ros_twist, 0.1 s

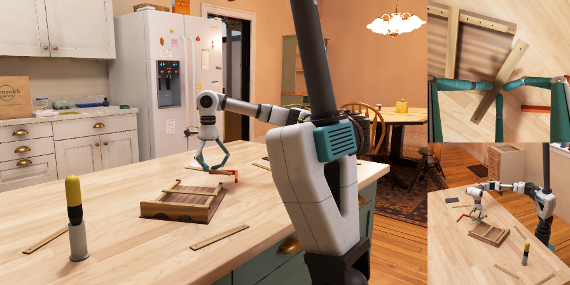R 644 -223 62, 0 0 -100, 25 -97 0, 21, tips 0 -19 167, 13 9 166, -12 9 166. Base. Camera -252 648 446, 69 -69 -20, -71 -70 -1

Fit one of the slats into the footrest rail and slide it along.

twist: {linear: {x: 0.043, y: 0.080, z: -0.033}, angular: {x: 0.00, y: -0.01, z: 0.49}}
gripper: {position: 0.006}
thumb: {thumb_x: 0.000, thumb_y: 0.000, thumb_z: 0.000}
index: {index_x: 0.000, index_y: 0.000, index_z: 0.000}
middle: {middle_x: 0.000, middle_y: 0.000, middle_z: 0.000}
cmd_vel: {linear: {x: 0.000, y: 0.000}, angular: {z: 0.00}}
